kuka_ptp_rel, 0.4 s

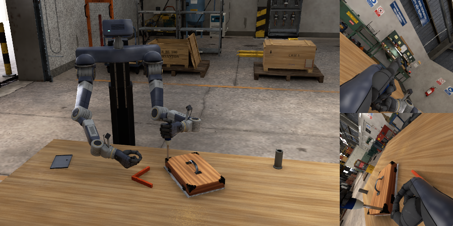R joints 4 53 -48 24 124 -52 -1, 645 73 99, -27 96 -10, 92 22 -32, 0, tips 18 40 106, 19 50 107, 7 45 62, -10 43 56, -22 42 51. L joints 6 44 32 51 75 -95 -3, 605 156 245, -20 -98 6, -98 19 -11, 0, tips 64 -96 80, 22 -34 70, 5 -33 71, -11 -32 71, -29 -45 76. Torso joints 554. Base. Camera 2255 -41 946, -92 15 -35, 17 99 -1

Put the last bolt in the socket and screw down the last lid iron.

R: PTP_REL {A1 -0.05, A2 0.03, A3 0.04, A4 -0.12, A5 0.04, A6 -0.04, A7 -0.06}
L: PTP_REL {A1 0.83, A2 1.48, A3 -0.62, A4 -1.45, A5 -0.19, A6 -1.84, A7 0.35}
